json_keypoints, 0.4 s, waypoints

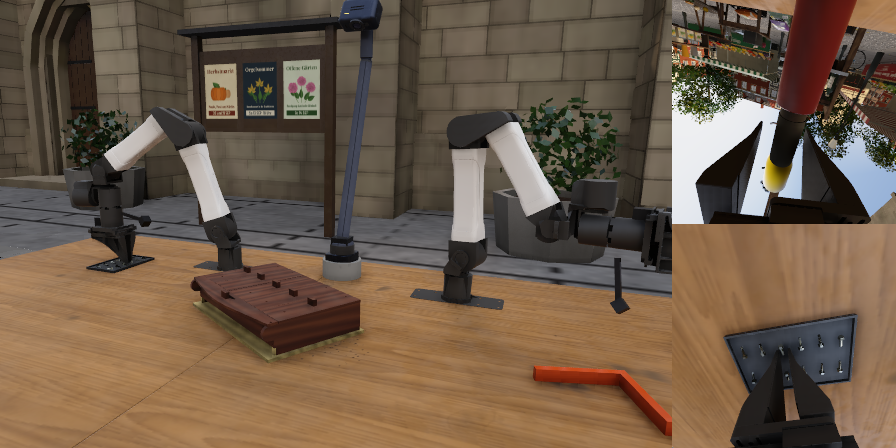R 140 -579 15, 0 1 -100, 100 3 0, 11. L 171 714 148, 26 97 0, -97 26 -1, 53. Camera 1119 433 368, -91 -37 -19, -38 93 1
{"right": {"points": [140.2, -580.0, 135.1, 124.4, -579.2, 15.1, 155.9, -578.2, 15.1]}, "left": {"points": [140.0, 598.6, 147.4, 135.9, 724.1, 147.7, 206.8, 704.9, 148.3]}}

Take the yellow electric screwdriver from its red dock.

{"right": {"points": [140.1, -580.0, 135.1, 126.7, -579.2, 15.1, 153.6, -578.3, 15.1]}, "left": {"points": [139.9, 599.0, 148.0, 135.9, 724.4, 148.3, 206.7, 705.2, 148.9]}}
